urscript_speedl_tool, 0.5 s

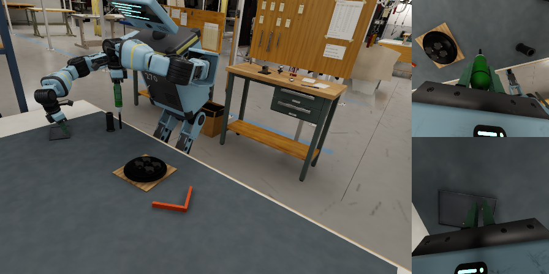R -681 673 1215, 19 96 21, 73 1 -68, 12. L -362 415 1121, 1 100 0, -38 0 92, 33. Base. Camera 1466, 4 47 88, 100 -10 0

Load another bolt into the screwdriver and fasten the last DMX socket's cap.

speedl(in_tool([-0.007, -0.001, 0.028, -0.01, 0.00, 0.02]), a=5) # right
rq_move(228) # right
speedl(in_tool([0.000, 0.000, 0.000, 0.00, 0.00, 0.00]), a=5) # left
rq_move(255) # left
set_base([0.000, 0.000, 0.000])
